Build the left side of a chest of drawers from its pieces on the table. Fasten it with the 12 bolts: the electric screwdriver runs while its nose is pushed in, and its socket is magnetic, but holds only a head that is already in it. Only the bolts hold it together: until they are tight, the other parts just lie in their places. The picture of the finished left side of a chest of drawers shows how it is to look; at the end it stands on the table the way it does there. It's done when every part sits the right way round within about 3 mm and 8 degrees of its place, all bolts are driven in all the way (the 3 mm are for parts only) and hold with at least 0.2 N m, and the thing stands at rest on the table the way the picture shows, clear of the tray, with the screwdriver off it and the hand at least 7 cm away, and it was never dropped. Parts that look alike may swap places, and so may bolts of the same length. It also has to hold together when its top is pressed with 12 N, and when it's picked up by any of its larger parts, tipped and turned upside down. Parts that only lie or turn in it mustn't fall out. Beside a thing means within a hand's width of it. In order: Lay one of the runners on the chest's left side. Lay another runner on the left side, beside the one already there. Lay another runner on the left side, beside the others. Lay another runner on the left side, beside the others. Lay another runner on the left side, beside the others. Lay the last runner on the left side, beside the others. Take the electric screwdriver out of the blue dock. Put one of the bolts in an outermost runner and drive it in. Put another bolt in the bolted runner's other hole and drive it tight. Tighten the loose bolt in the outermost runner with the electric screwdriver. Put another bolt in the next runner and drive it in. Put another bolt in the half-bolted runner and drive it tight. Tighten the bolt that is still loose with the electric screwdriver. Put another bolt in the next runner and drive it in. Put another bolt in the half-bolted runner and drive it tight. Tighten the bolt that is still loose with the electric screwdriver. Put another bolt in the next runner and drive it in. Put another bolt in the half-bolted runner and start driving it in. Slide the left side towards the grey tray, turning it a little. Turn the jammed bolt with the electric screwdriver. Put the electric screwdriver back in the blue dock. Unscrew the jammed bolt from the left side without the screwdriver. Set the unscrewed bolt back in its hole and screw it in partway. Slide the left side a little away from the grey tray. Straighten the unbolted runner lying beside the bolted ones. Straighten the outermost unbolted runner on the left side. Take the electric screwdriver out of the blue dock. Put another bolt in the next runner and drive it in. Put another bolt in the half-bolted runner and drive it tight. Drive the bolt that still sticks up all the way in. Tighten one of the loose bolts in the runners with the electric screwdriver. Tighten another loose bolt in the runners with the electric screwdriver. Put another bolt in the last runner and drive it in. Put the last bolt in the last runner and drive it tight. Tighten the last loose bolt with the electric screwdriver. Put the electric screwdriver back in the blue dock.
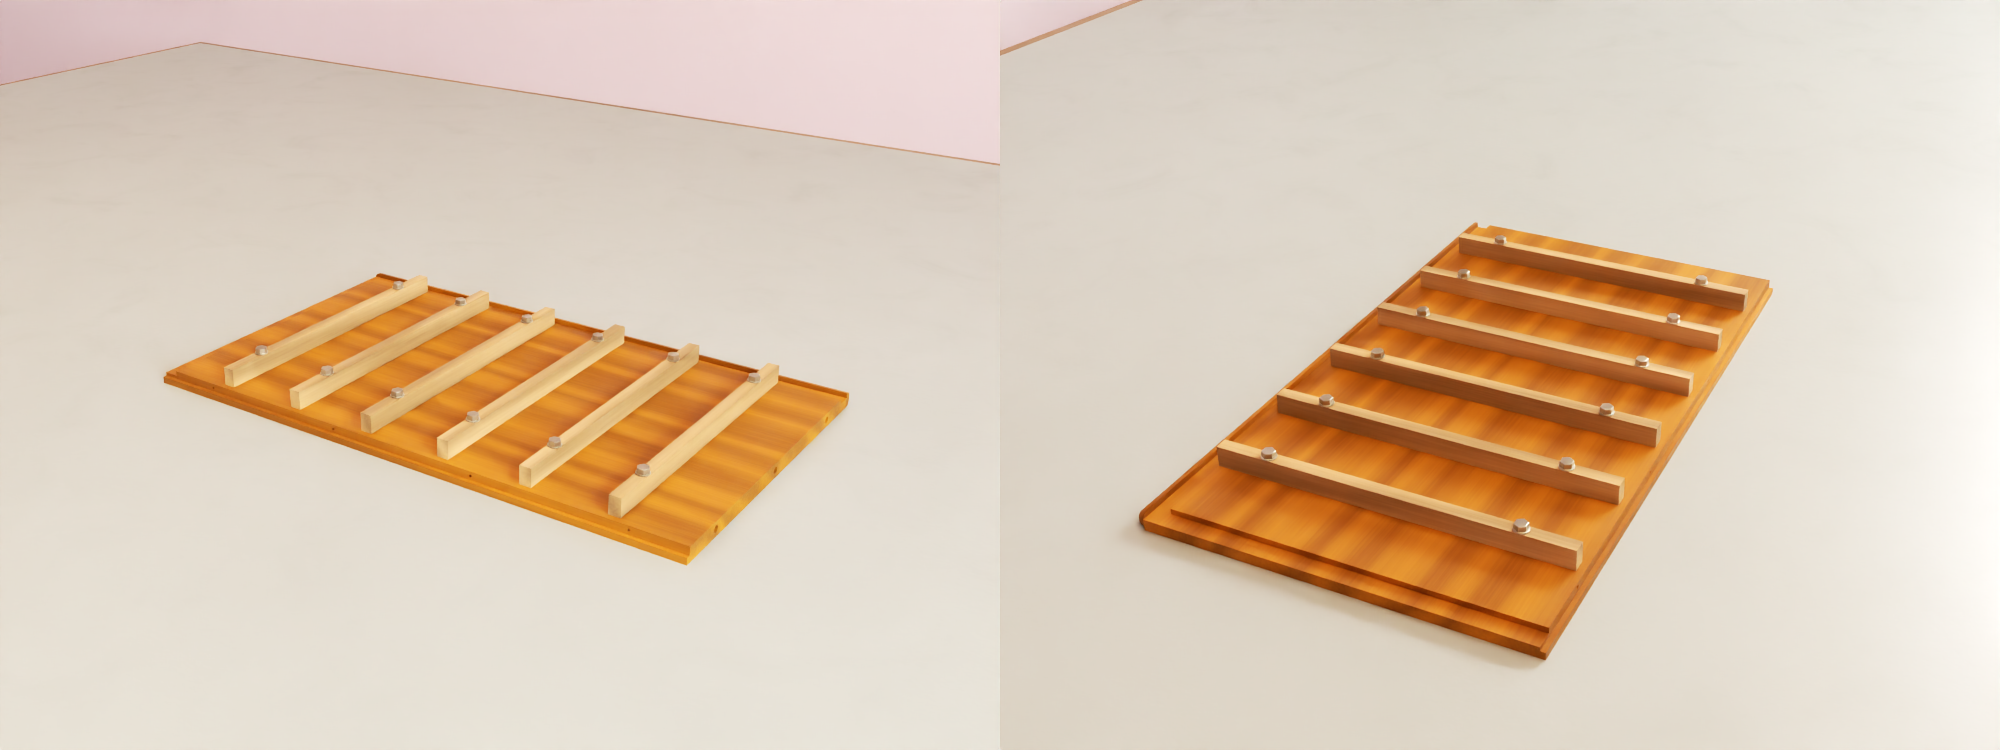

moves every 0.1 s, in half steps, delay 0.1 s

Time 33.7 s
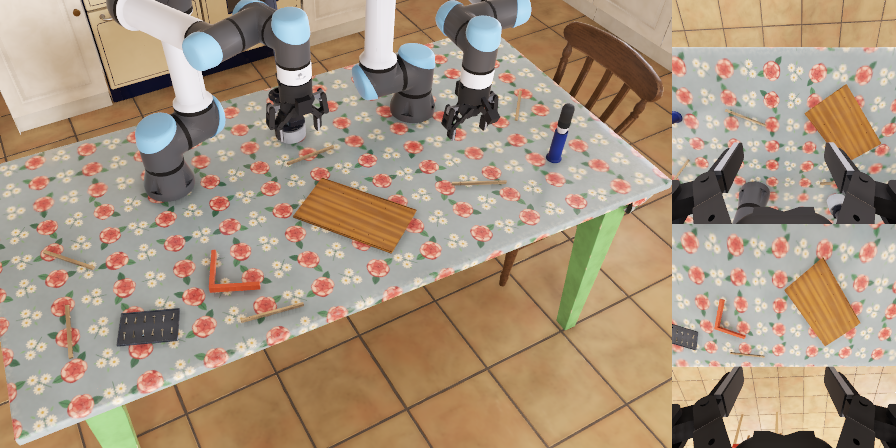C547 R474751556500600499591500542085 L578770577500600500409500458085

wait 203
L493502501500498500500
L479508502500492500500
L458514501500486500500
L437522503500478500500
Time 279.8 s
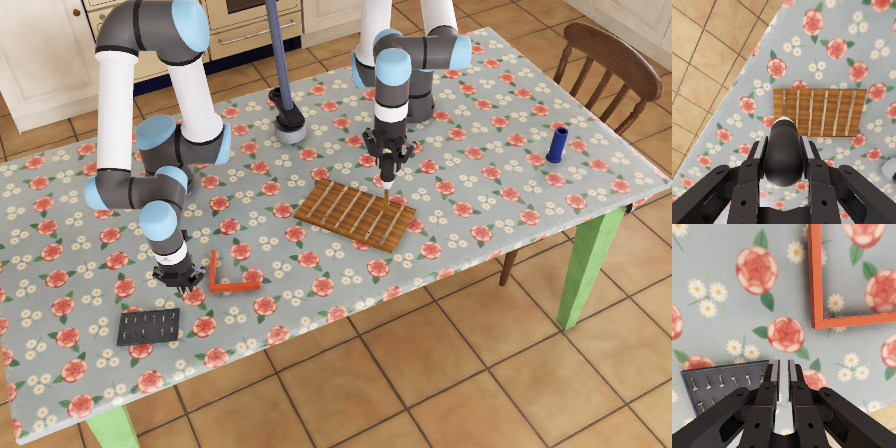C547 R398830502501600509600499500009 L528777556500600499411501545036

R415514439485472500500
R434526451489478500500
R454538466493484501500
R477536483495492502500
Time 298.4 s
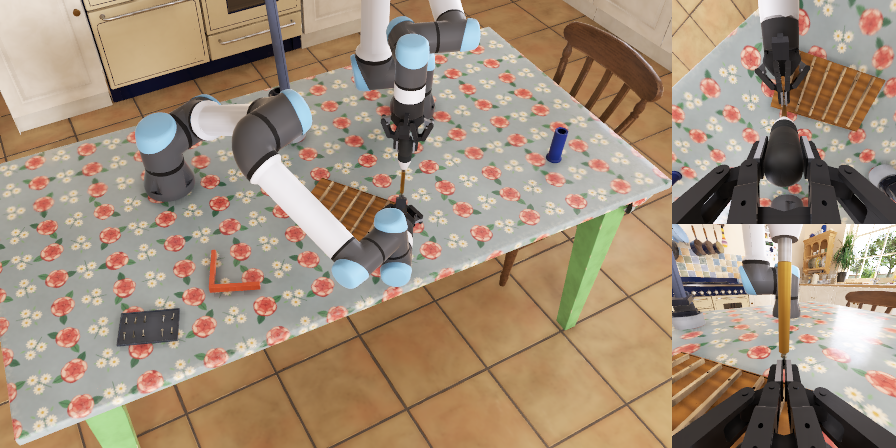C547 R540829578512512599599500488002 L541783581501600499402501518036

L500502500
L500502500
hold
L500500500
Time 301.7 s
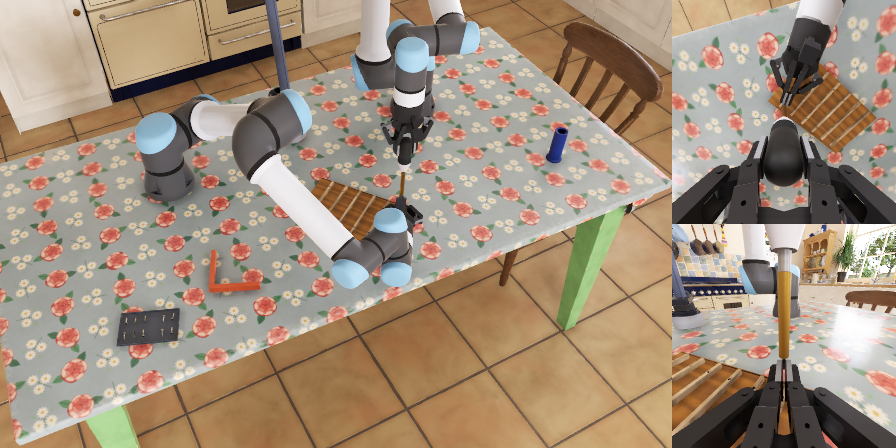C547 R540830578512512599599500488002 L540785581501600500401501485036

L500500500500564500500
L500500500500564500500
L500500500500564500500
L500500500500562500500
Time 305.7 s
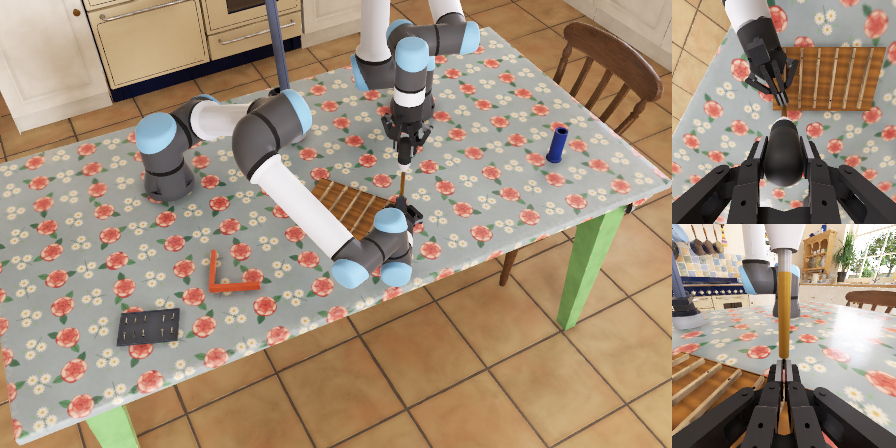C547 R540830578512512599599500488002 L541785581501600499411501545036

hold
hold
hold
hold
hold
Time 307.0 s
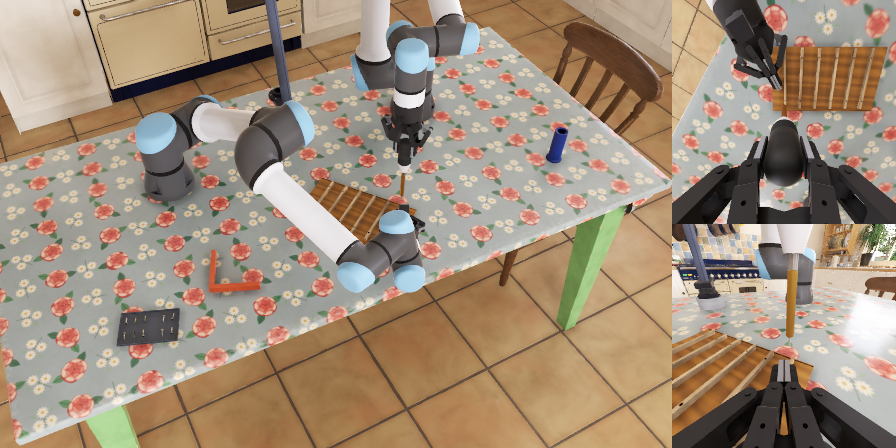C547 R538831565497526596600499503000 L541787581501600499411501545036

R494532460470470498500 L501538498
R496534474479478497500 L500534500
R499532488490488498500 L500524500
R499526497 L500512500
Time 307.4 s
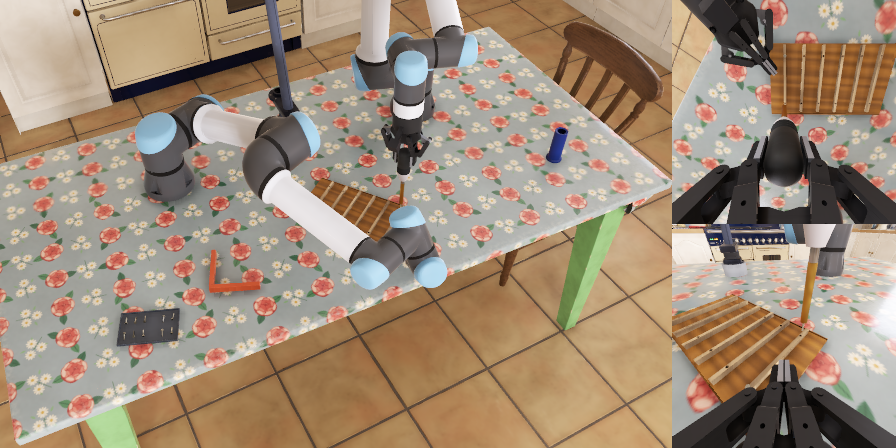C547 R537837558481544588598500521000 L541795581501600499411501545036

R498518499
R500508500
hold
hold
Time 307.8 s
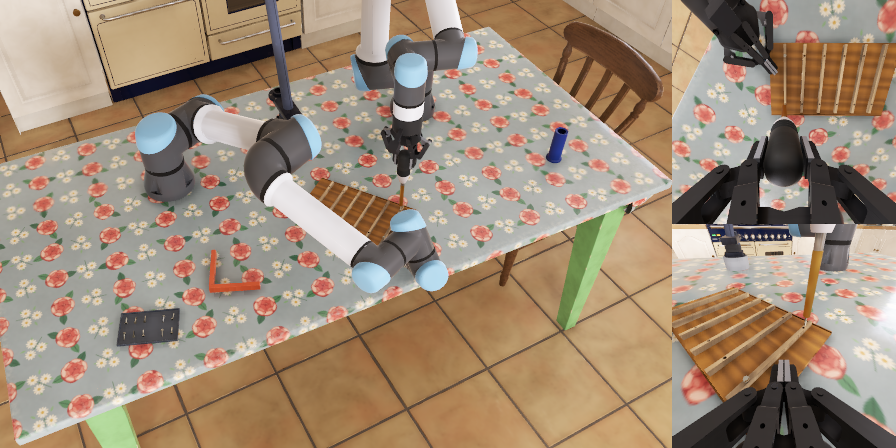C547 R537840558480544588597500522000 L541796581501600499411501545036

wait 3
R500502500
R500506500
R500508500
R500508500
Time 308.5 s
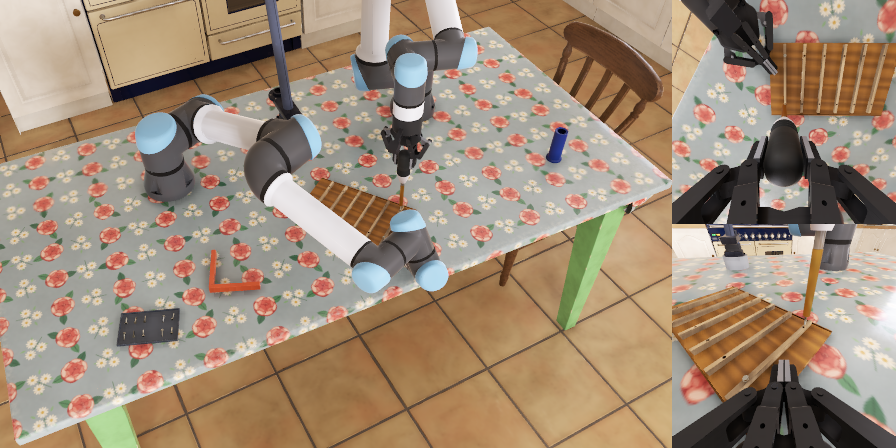C547 R537841558480544587597500522000 L541796581501600499411501545036

R500508500
R500510500
R500512500
hold
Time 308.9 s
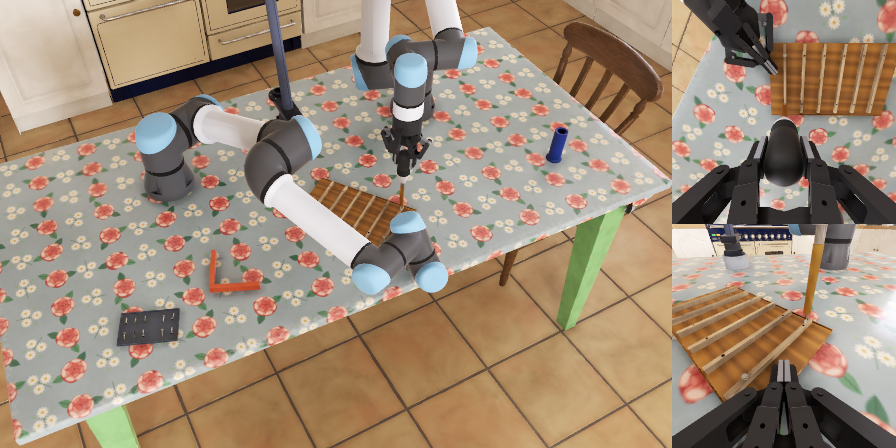C547 R537841558480544588597500522000 L541796581501600499411501545036

hold
hold
hold
hold
hold
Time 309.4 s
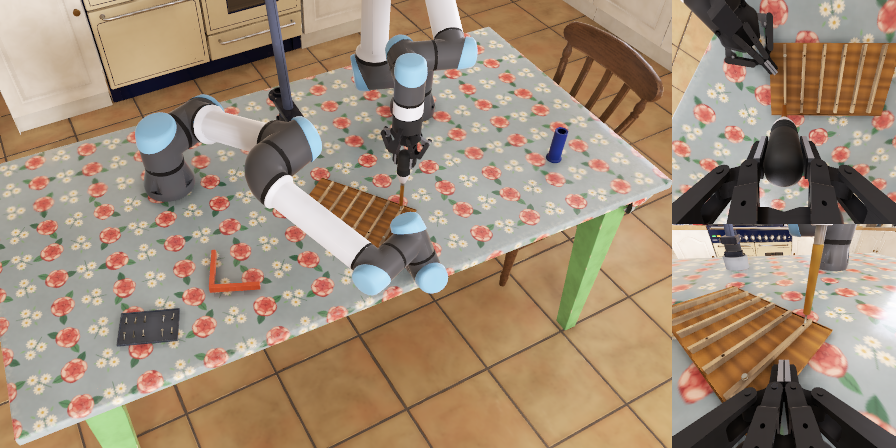C547 R537841558480543588598500522000 L541796581501600499411501545036

hold
hold
hold
hold
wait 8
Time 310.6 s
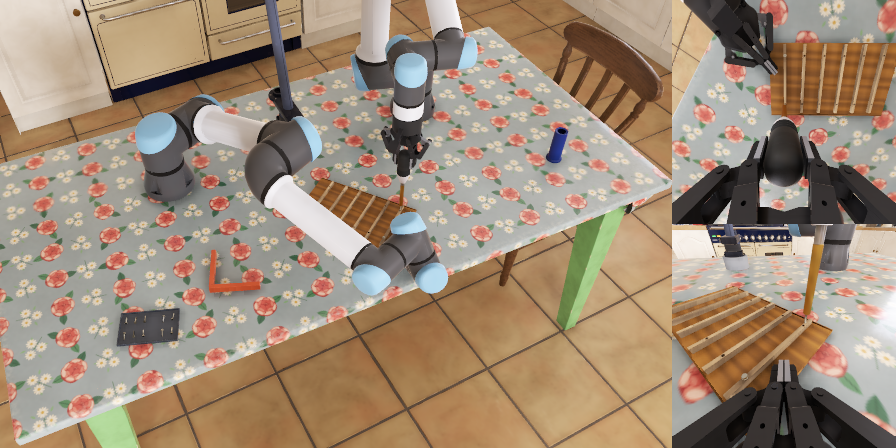C547 R537841558480543588598500522000 L541796581501600499411501545036

hold
hold
hold
hold
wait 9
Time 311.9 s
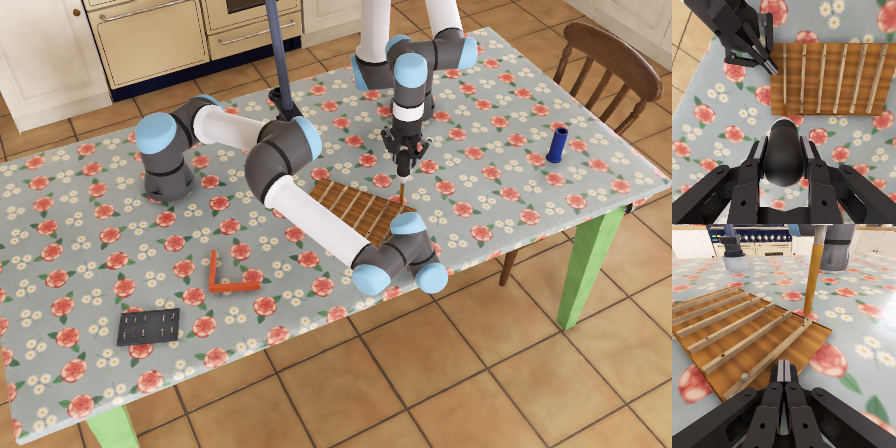C547 R537841558480543588598500522000 L541796581501600499411501545036

hold
hold
hold
hold
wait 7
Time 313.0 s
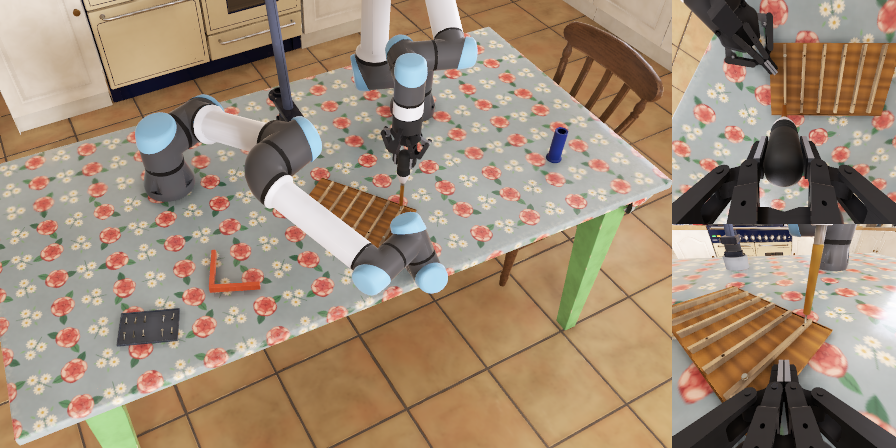C547 R537841558480543588598500522000 L541796581501600499411501545036

hold
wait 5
L498502499
L498504499
L497504501
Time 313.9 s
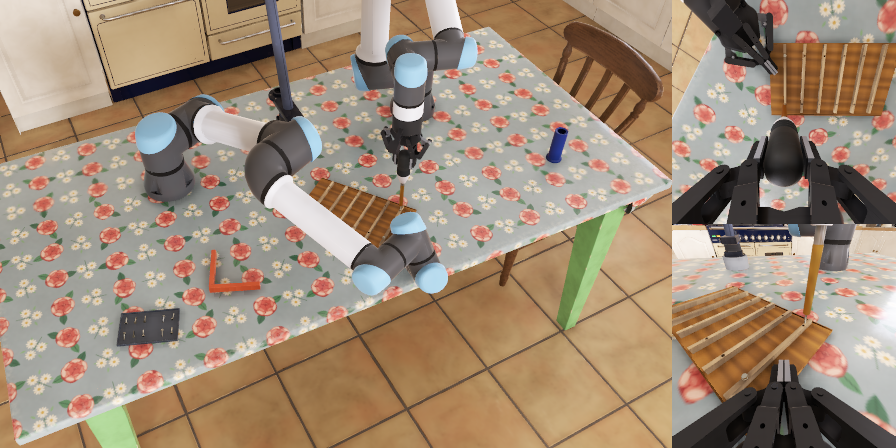C547 R537841558480543588598500522000 L540796581501600499411501545036

L500502500
L500504500
L500504500
L500502500
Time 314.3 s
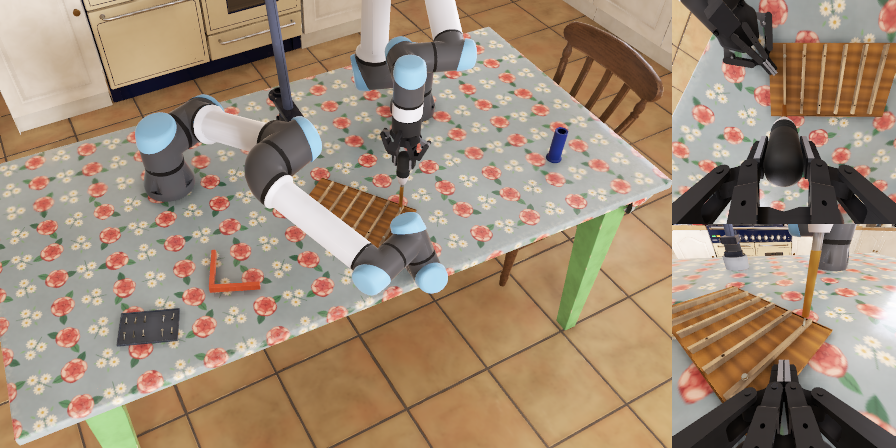C547 R537841558480543588598500522000 L540797581501600499411501545036

L500502500
L500504500
L500506500
L502506501
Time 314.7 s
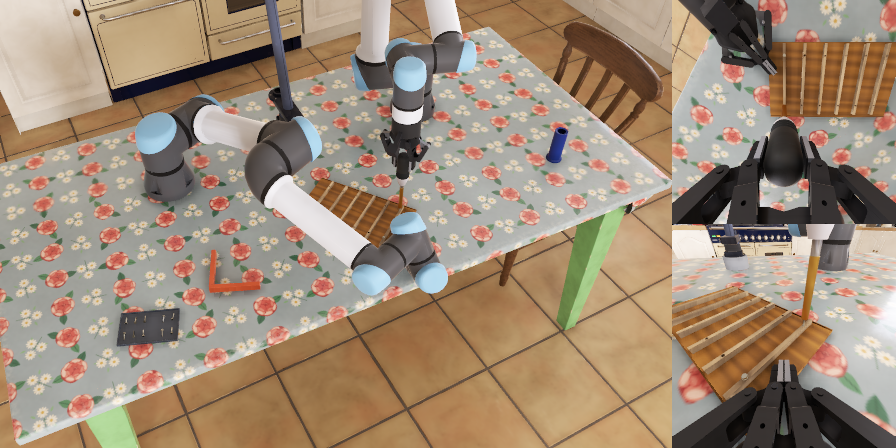C547 R537841558480543588598500522000 L540798581501600499411501545036

L503504499
L501502498
hold
L500500500
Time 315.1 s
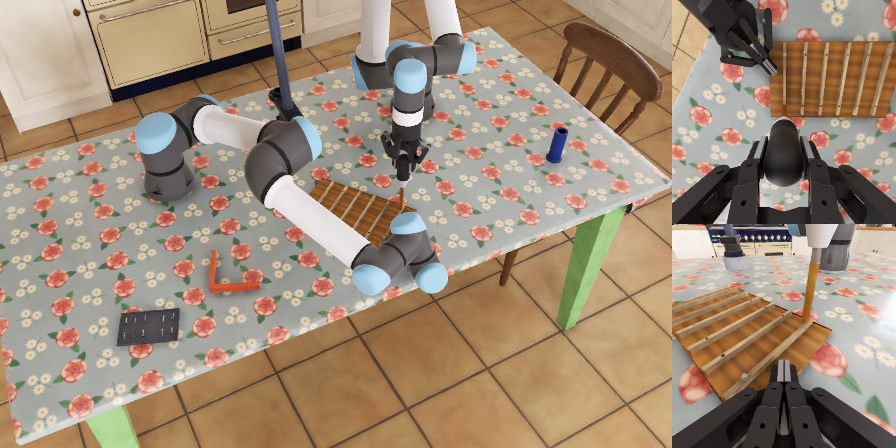C547 R537841558480543588598500522000 L540799581501600499411501545036

L500502500
hold
L501502498
L503502499
L502502501
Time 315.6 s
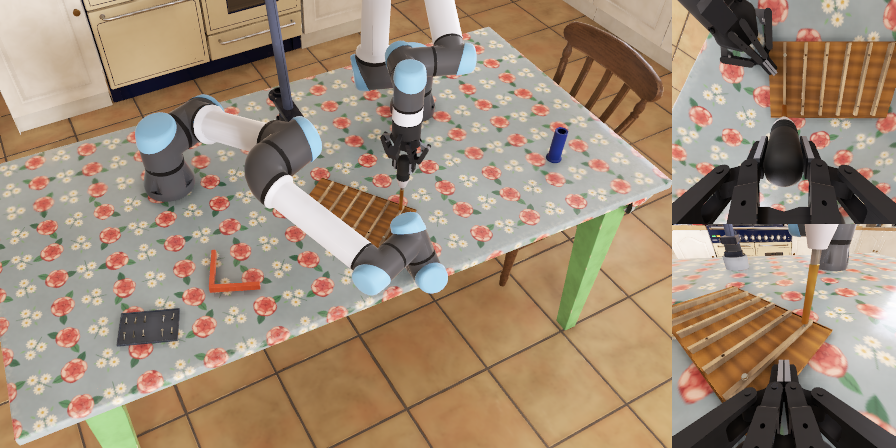C547 R537841558480543588598500522000 L541800581501600499411501545036

L501500503
L500500504
L498500504
L496500500
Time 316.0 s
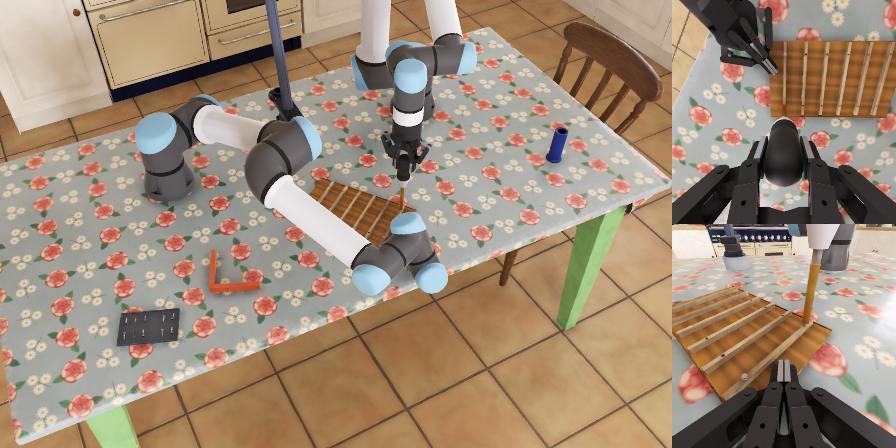C547 R537841558480543588598500522000 L541800581501600499411501545036

hold
L499500497
L499500497
L500500496
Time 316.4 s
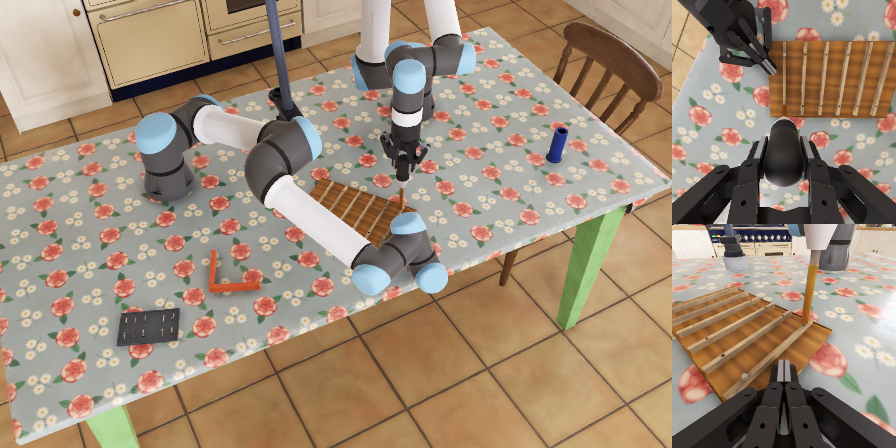C547 R537841558480543588598500522000 L540800581501600499411501545036

L502500496
L503500499
L502500501
L501500503
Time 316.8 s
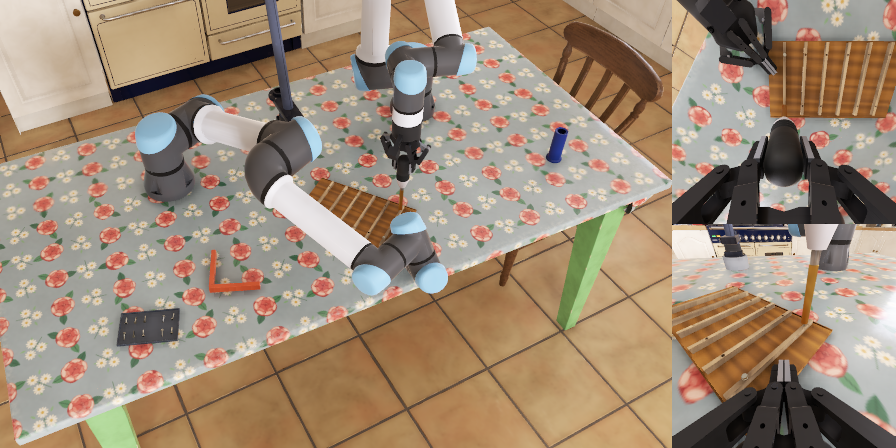C547 R537841558480543588598500522000 L540800581501600500411501545036

hold
L500500500
hold
hold
hold
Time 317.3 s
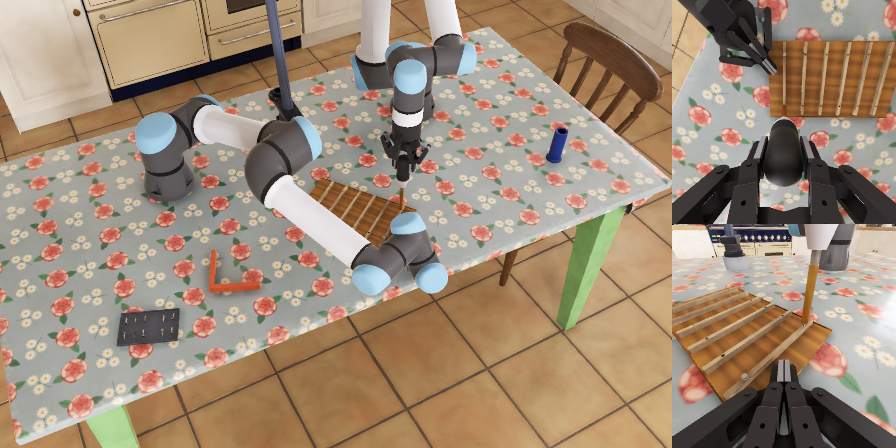C547 R537841558480543588598500522000 L540800581501600500411501545036

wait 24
L500502500
L500506500
L500508500
L500508500
L500508500
hold
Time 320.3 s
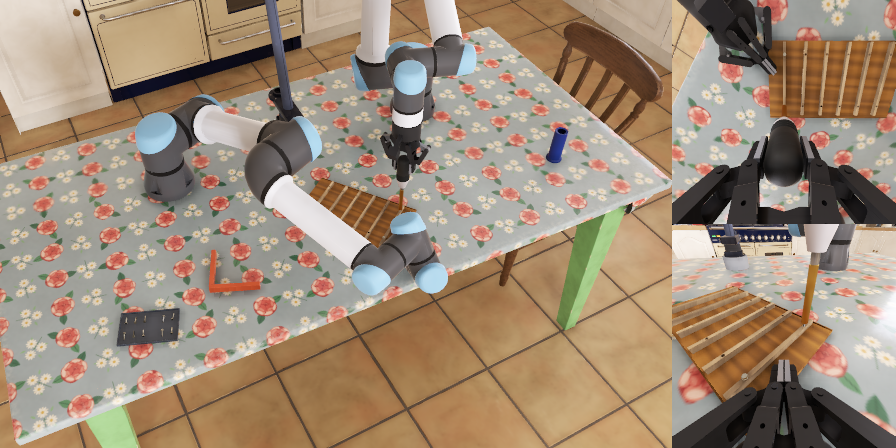C547 R537841558480543588598500522000 L540800581501600500411501545036

L500508500
hold
L500508500
L500510500
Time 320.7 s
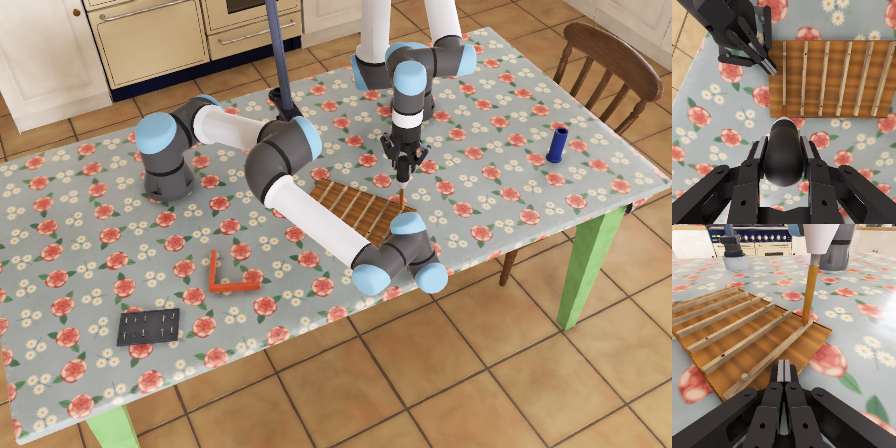C547 R537841558480543588598500522000 L540801581501600500411501545036

hold
hold
hold
L500510500
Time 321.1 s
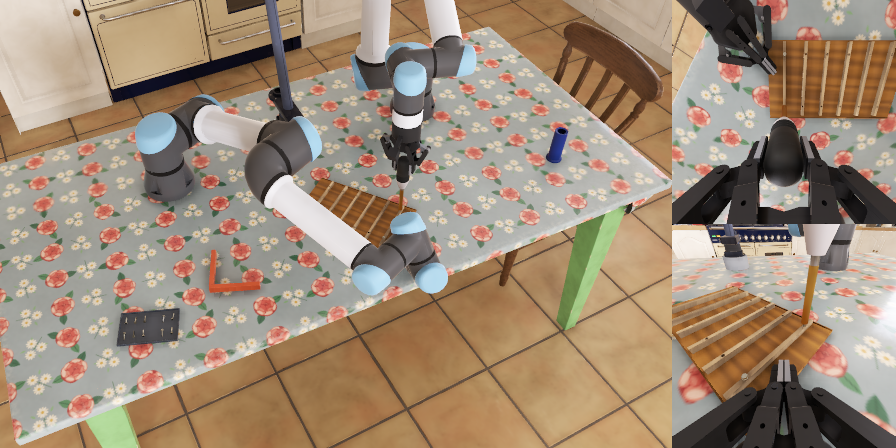C547 R537841558480543588598500522000 L540801581501600500411501545036

hold
hold
hold
L500510500
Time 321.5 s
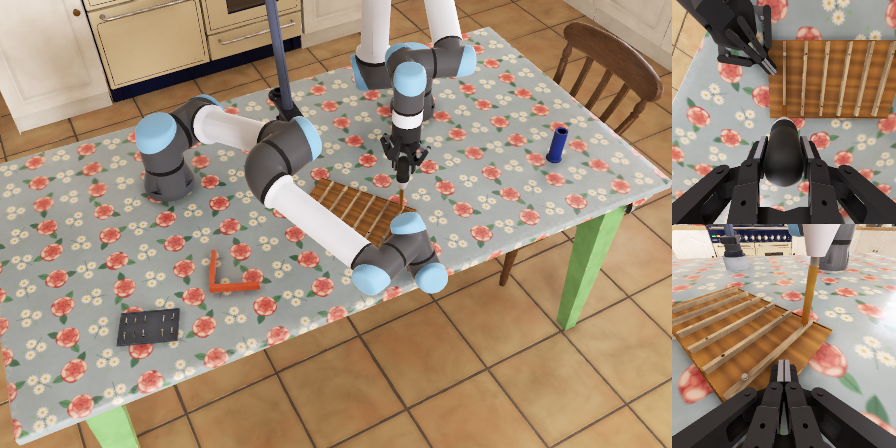C547 R537841558480543588598500522000 L540801581501600500411501545036

hold
hold
hold
hold
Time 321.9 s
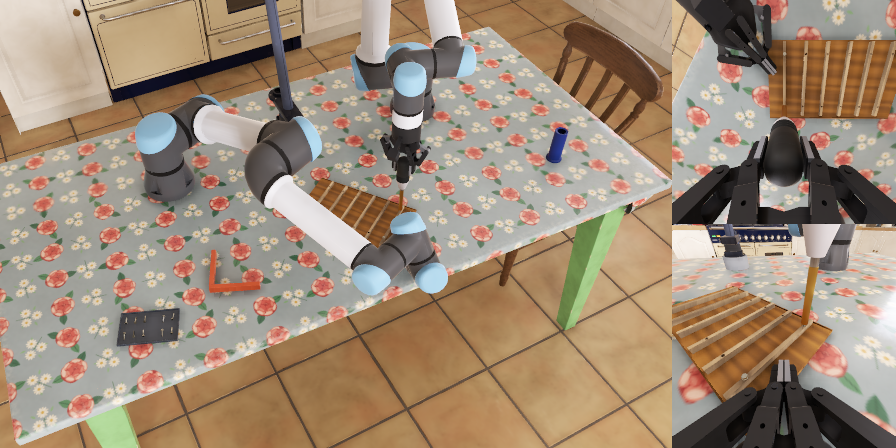C547 R537841558480543588598500522000 L540801581501600500411501545036

L500510500
hold
hold
hold
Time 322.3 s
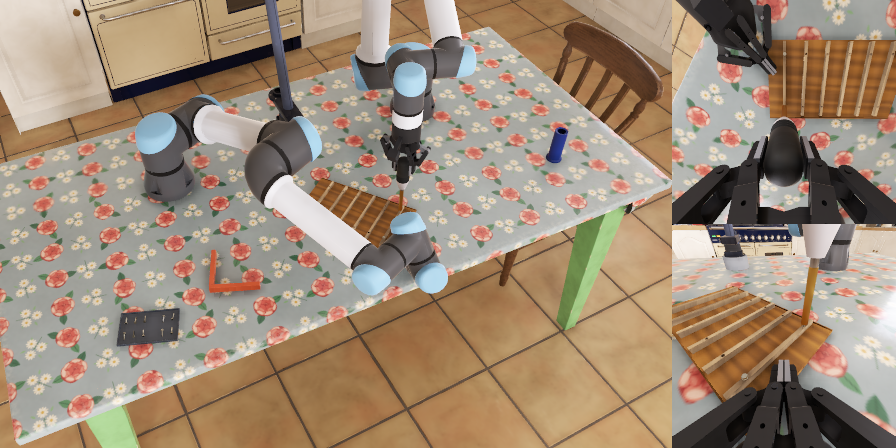C547 R537841558480543588598500522000 L540801581501600500411501545036

L499510502
hold
L500510500
hold
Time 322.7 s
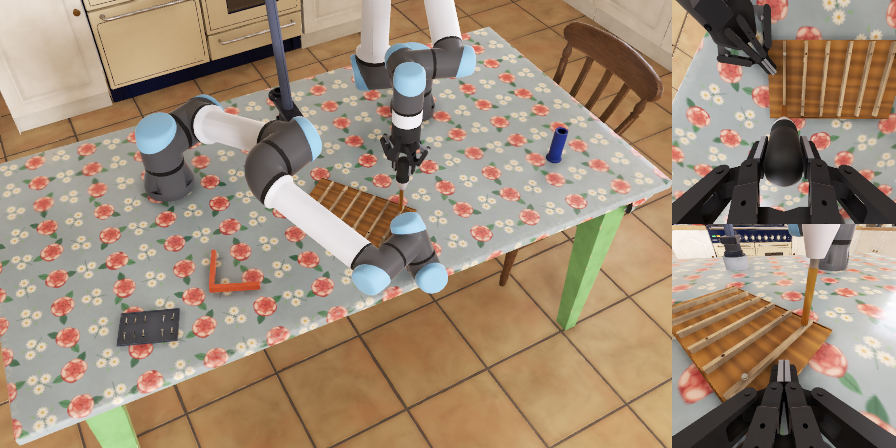C547 R537841558480543588598500522000 L540802581501600500411501545036

hold
hold
L500510500
hold
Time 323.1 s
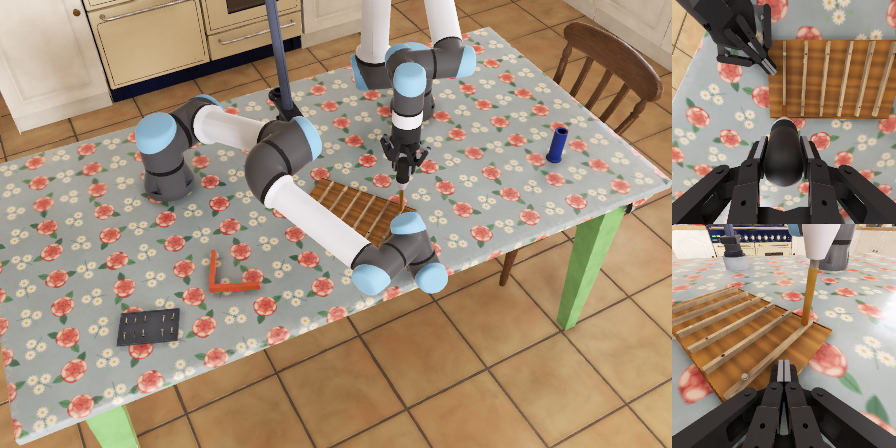C547 R537841558480543588598500522000 L540802581501600500411501545036

hold
hold
L500510500
hold
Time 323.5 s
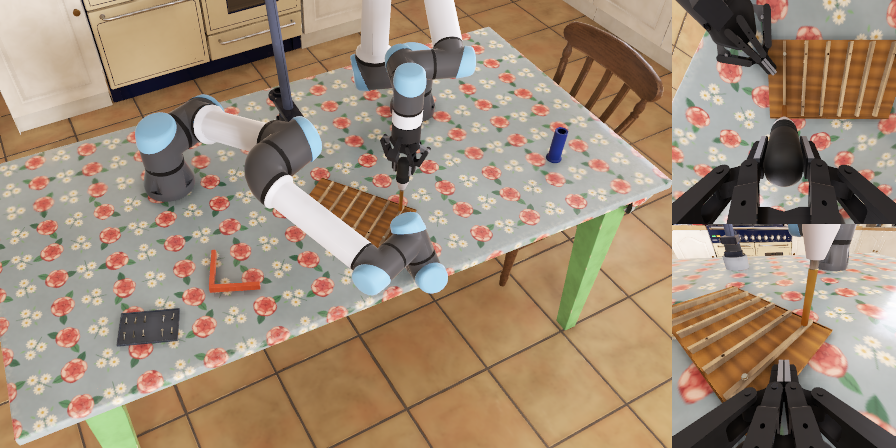C547 R537841558480543588598500522000 L540802581501600500411501545036

hold
hold
L500510500
hold
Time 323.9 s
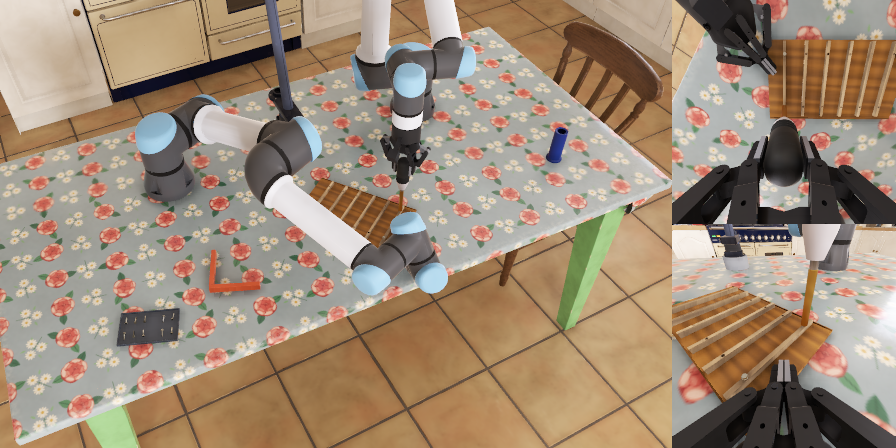C547 R537841558480543588598500522000 L540802581501600500411501545036

hold
hold
L500510500
hold
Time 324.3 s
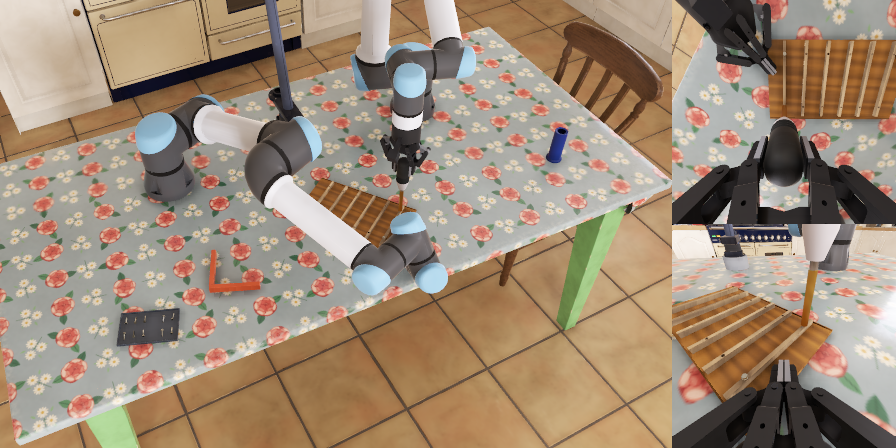C547 R537841558480543588598500522000 L540802581501600500411501545036

hold
hold
L500510500
hold
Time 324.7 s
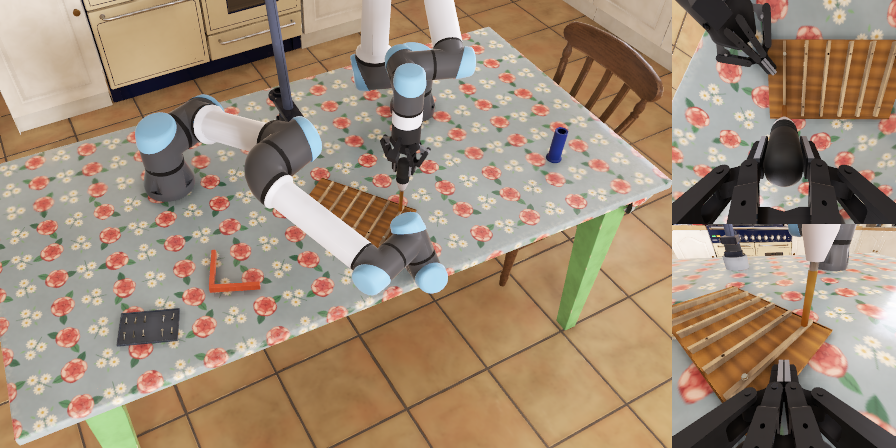C547 R537841558480543588598500522000 L540802581501600500411501545036

hold
hold
L500510500
hold
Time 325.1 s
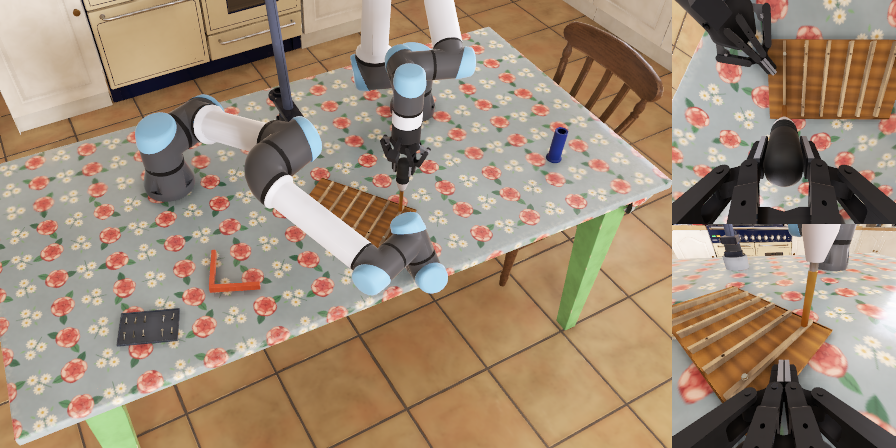C547 R537841558480543588598500522000 L540802581501600500411501545036

hold
hold
L500510500
hold
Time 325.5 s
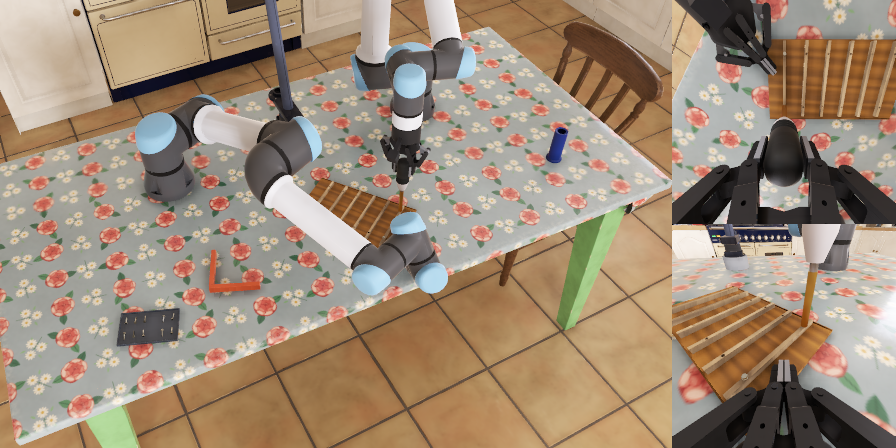C547 R537841558480543588598500522000 L540802581501600500411501545036

hold
hold
hold
hold
